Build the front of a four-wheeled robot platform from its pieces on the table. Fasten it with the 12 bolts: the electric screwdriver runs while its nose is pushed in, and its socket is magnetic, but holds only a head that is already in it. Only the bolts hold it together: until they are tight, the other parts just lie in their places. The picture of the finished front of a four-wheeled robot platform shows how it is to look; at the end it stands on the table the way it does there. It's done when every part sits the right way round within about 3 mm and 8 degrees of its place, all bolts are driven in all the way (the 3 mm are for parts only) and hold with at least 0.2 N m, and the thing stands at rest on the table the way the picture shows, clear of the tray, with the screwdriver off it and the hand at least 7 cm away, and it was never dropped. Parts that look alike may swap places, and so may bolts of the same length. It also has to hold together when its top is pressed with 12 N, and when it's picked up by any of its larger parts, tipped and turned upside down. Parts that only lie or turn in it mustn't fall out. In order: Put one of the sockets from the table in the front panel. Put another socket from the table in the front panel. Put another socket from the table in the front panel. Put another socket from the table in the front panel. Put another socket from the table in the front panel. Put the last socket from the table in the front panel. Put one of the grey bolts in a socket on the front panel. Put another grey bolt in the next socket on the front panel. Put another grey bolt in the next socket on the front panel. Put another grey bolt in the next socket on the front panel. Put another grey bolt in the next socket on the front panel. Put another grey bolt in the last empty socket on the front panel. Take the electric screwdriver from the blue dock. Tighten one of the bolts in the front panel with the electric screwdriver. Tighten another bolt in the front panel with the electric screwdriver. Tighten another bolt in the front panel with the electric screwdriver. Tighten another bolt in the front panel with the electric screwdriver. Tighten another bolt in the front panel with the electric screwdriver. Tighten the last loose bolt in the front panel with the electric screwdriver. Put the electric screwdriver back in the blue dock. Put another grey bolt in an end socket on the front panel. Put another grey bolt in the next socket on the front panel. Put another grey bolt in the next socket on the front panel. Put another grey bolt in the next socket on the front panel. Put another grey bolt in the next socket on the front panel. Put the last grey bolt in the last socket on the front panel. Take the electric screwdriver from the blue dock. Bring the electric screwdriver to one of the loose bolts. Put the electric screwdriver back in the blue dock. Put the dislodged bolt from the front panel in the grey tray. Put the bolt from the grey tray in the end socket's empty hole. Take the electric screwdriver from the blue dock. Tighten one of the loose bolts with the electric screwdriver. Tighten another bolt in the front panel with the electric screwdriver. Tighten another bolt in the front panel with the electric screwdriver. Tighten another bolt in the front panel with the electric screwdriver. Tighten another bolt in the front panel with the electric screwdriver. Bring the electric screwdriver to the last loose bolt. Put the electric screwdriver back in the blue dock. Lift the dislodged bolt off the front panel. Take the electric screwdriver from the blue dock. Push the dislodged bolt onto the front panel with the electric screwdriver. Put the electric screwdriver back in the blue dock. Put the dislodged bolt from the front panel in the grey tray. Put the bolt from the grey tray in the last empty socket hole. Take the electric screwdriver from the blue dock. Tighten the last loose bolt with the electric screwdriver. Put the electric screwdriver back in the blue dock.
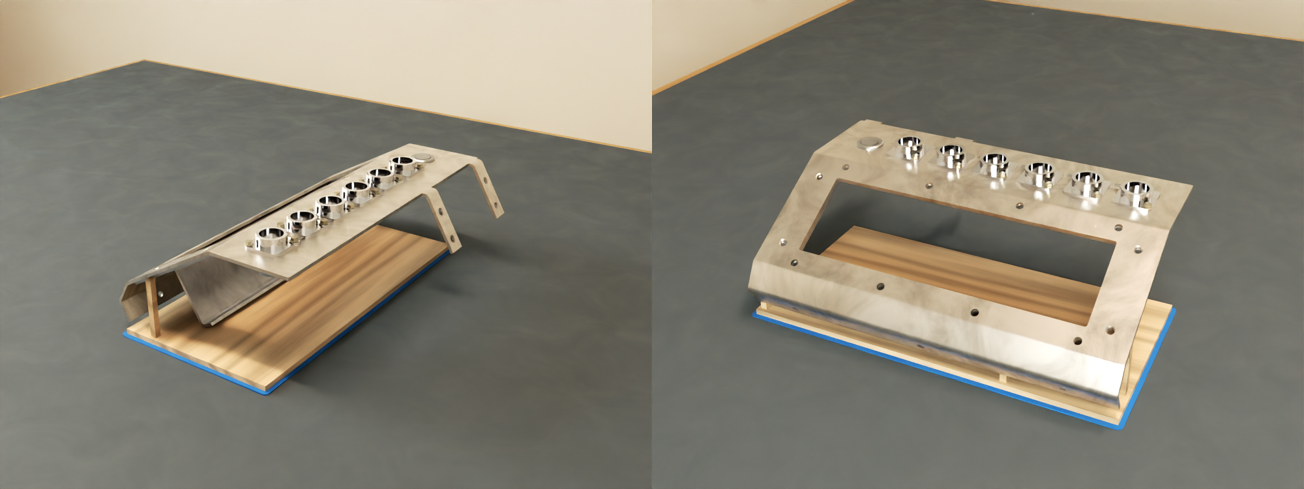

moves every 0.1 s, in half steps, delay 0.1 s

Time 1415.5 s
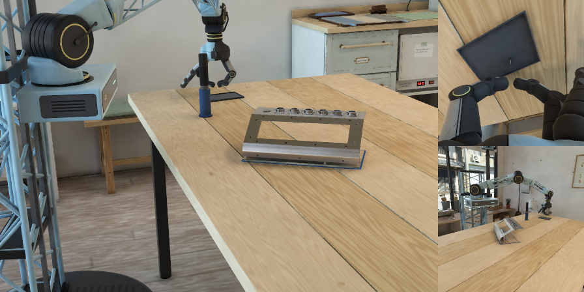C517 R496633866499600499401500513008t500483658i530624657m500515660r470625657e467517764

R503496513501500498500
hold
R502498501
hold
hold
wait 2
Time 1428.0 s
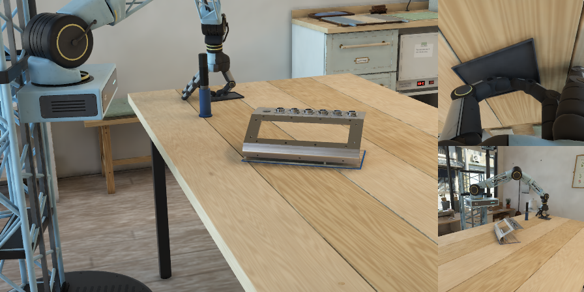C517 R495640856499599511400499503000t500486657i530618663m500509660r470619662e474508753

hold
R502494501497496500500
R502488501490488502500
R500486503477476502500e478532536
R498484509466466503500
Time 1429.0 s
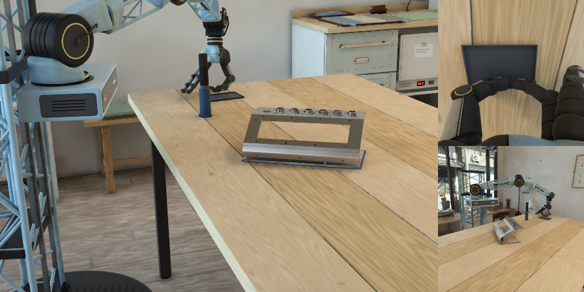C517 R495636858498597476406490468000t500486658i530615665m500509660r470618663e463530771

R499506502
hold
Rm500499500
R500500500
hold
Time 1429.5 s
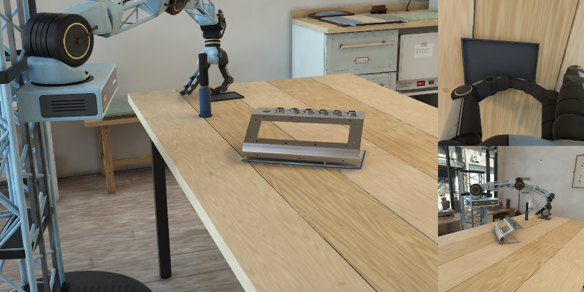C517 R494638859500596472407490466000t500486658i530615665m500509660r470618663e460535774

hold
Rm500498499
Rt500502499
R500500500r500501499
R500502503i500503498r500500499
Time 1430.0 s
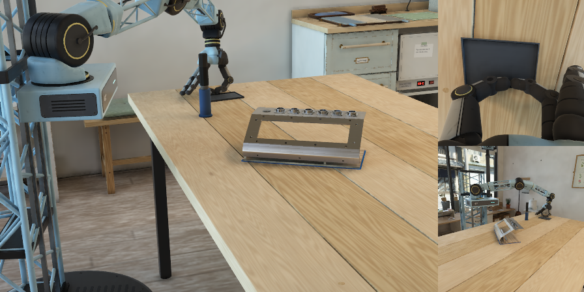C517 R494638859500596472407490466000t500486658i530615665m500509660r470618663e460535774

R500504503
R497504503i500502498r500501499
R497500503
R497498503i500499500
R499498504i500496502r500504497
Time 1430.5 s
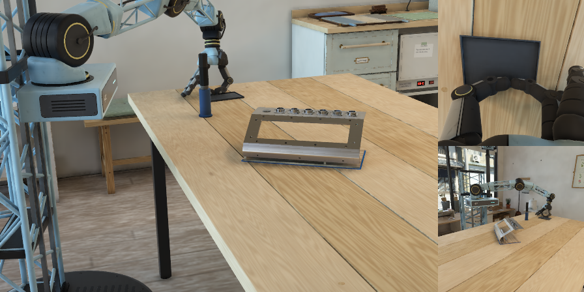C517 R494639860500596472407490466000t500487658i530616664m500509660r470613667e459537775

Ri500495504
R499498502i500495503
R497498500i500497502
R497498503
hold
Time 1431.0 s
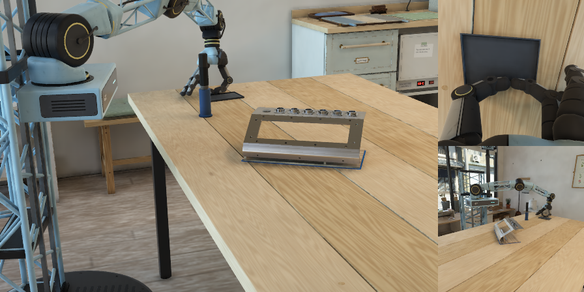C517 R493638861500596472407490466000t500487658i530610668m500509660r470615665e458537775

R497498500
R497498500
R497498500
R497500500
hold
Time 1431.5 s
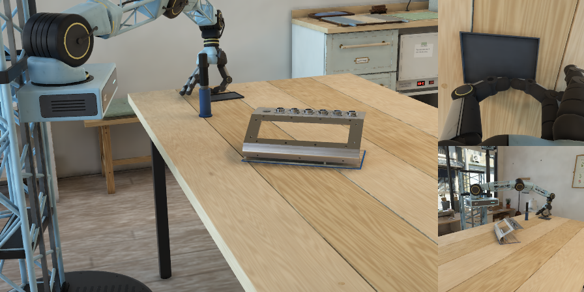C517 R493638862500596472407490466000t500487657i530610668m500509660r470615665e458538776

R499498502
hold
R500498500m500498499
R500496500m500497499
R500494500
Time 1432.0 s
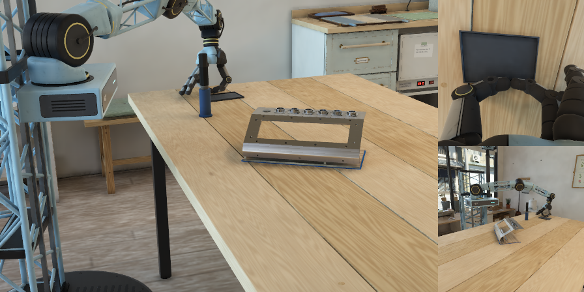C517 R493638862500596472407490466000t500487657i530610668m500509660r470615665e458538776

R500490497
R501486496
R504482493
R506486487
R510490482
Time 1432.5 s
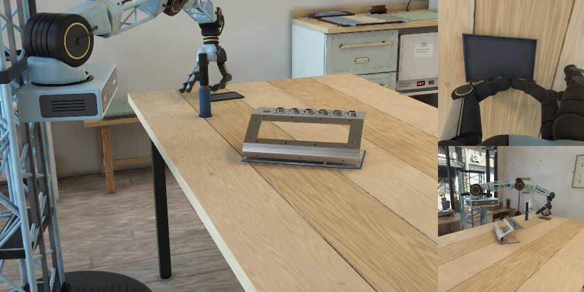C517 R493635861500596472407490466000t500487657i530610668m500508660r470615665e458535775

R510494482
R507496488
hold
R501500498
hold
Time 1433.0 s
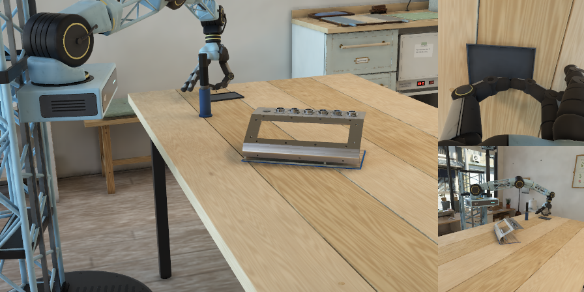C517 R495634858500596472407490466000t500487657i530610668m500508660r470615665e461531772

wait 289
R498498499
R498480499
R500458500
R500428500
R501406498
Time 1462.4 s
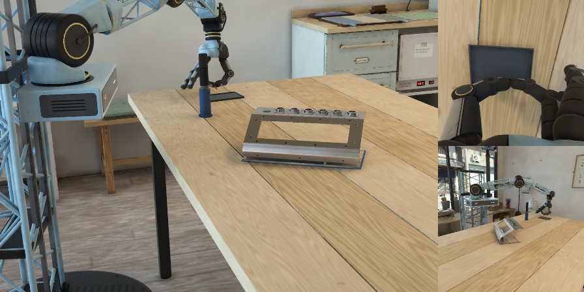C517 R495630858500596472407490466000t500487657i530610668m500508660r470615665e461528772

R503396490499510502500
R505398481499522502500
R515418458499532504500
R522438430499538504500
R529464409499542504500
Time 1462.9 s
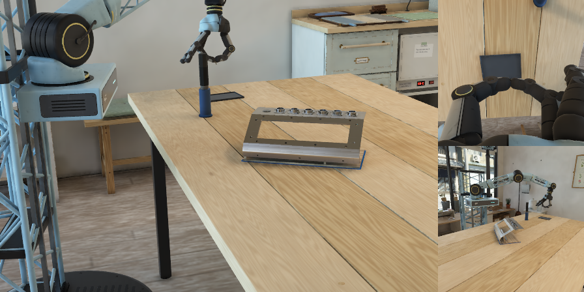C517 R496605853496596472403489479000t500487657i530610668m500508660r470616665e462512766

R528484401499544504500
R528498395499548504500
R527500393501552506500
R528500395501554506500
R529500397501556506500
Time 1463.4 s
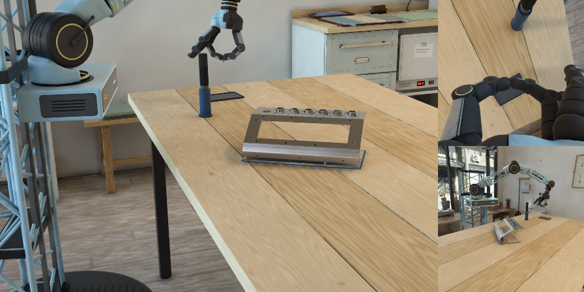C517 R503600827482596477403487521000t500487657i530610668m500508660r470616665e472491744

R529500397501558506500
R529498397503560505500
R529498397503560505500
R529498397503562505500
R529498397503562503500
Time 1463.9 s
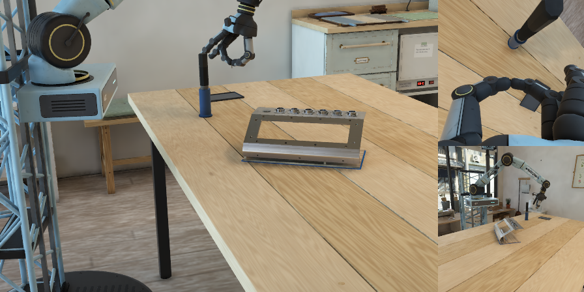C517 R510600800470595493429483568000t500487657i530610668m500508660r470616665e477476721

R528500395503562503500
R529500397503560503500
R532500396504560501500
R528500398504560501500
R525500396504558501500
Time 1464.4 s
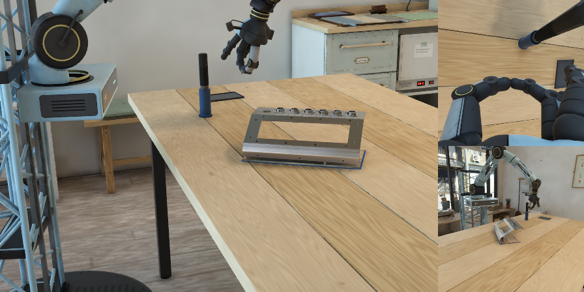C517 R518600773470594514478479595000t500487657i530610668m500508660r470616665e475463698

R526500397504556501500
R526498397503554500500
R525498398504550498500
R524500397504548498500
R525502398501546498500
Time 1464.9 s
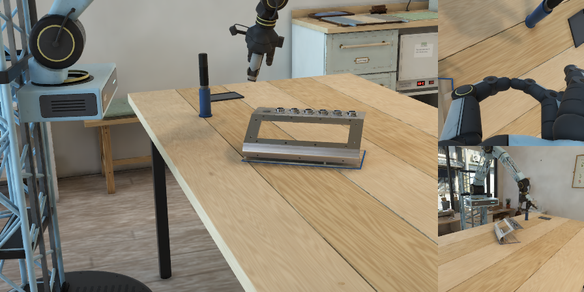C517 R526600746483594531529475592000t500487657i530610668m500508660r470616665e468454680

R525502401501542498500e474484463
R525502401501538498500
R524500400501534498500
R524498400501526498500
R524500400500518500500
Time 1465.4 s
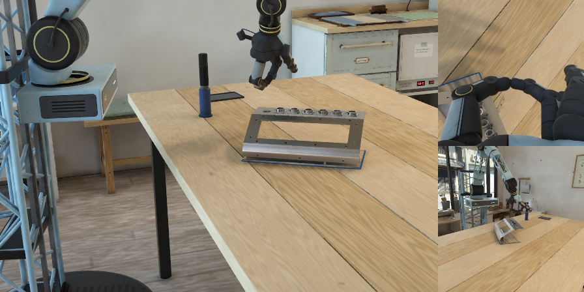C517 R533601719497593537561472574000t500487657i530610668m500508660r470616665e462450668

R527500400
R527500402
R525510411
R520522423
R513530451
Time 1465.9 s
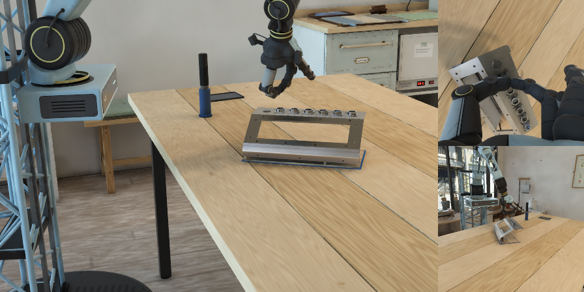C517 R540601693500593537567472569000t500487657i530610668m500508660r470616665e463451657

R501532480
R498522499
R499508502
hold
hold
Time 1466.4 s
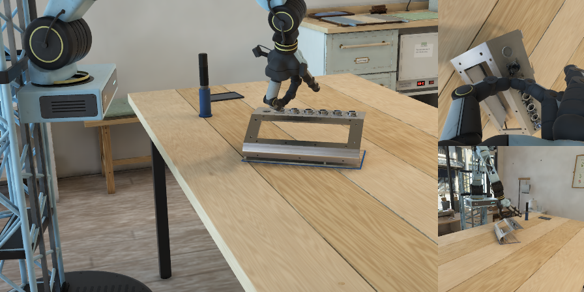C517 R542607686500593537567472569000t500487657i530610668m500508660r470616665e467454653

R500500500500502500500
hold
hold
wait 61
R500502503
R505508507
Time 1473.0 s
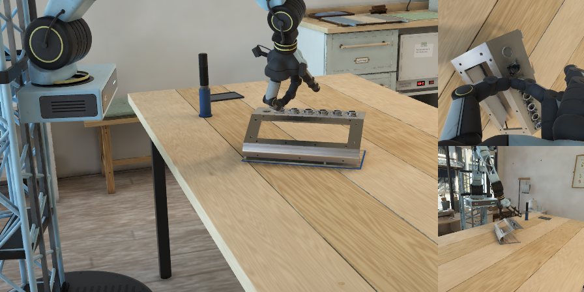C517 R541607686500593537568472568000t500487657i530610668m500508660r470616665e467454653

R508512512
R508512512
R506510508
R505508504
R502506501
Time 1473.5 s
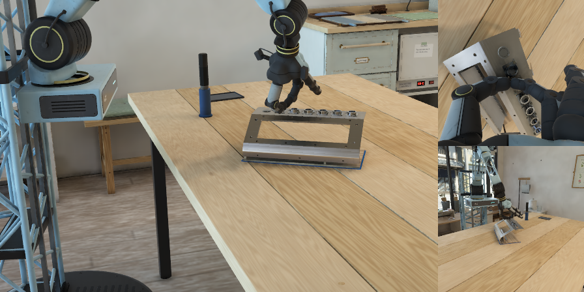C517 R543610689500593537568473568000t500487657i530610668m500508660r470616665e470456654

hold
hold
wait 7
R500500503
R500502503
R500502500
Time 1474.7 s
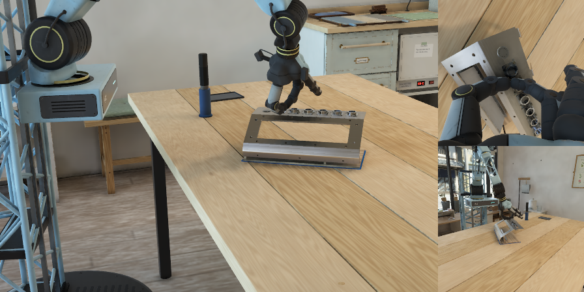C517 R543611689500593537568472568000t500487657i530610668m500508660r470616665e470456654

R498504499
hold
R500502500
R500502500
R500502500e503500505
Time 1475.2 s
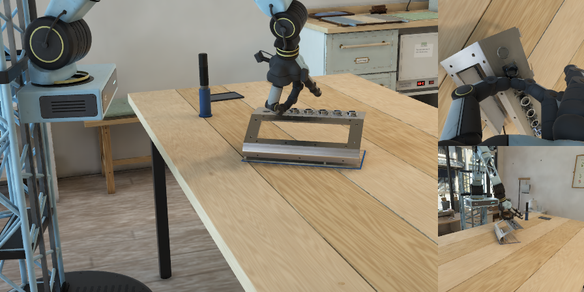C517 R543612689500593537568472568000t500487657i530610668m500508660r470616665e471457654

hold
hold
hold
R500500500
hold
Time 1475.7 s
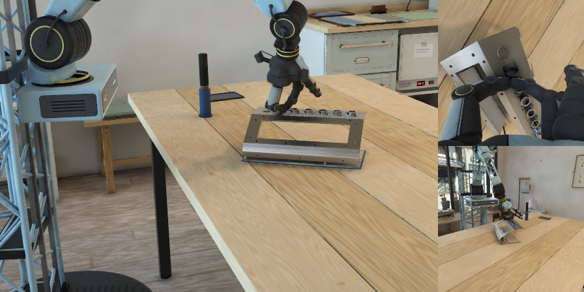C517 R543612689500593537568472568000t500487657i530610668m500508660r470616665e471457654

hold
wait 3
R500502500
R500504500
hold
Ri500505497m500500499r500503497
